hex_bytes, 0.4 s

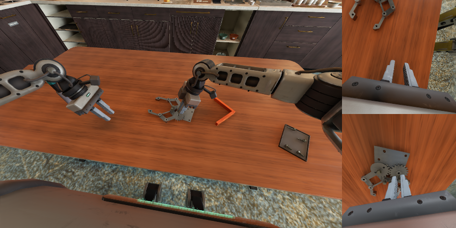R 48 410 345, -30 95 -3, 10 0 -100, 10. L -255 369 284, 42 90 -6, -14 0 -99, 24. Base. Head 8 52. Camera 1232, 0 79 61, 100 0 0

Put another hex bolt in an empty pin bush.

82680184A81C8037F8FFB800800800800800800C7C800800800800800
